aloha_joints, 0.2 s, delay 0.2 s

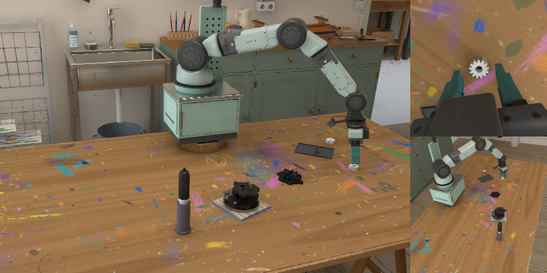R joints -54 68 -1 70 1 34 0, 376 477 50, 9 12 -99, 80 -60 0, 52. Camera 1626 -619 775, -86 34 -39, 35 94 4
[-0.942, 1.181, -0.017, 1.221, 0.023, 0.591, -0.005, 0.56]

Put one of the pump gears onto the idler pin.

[-0.962, 1.122, -0.029, 1.605, 0.038, -0.151, 0.016, 0.56]
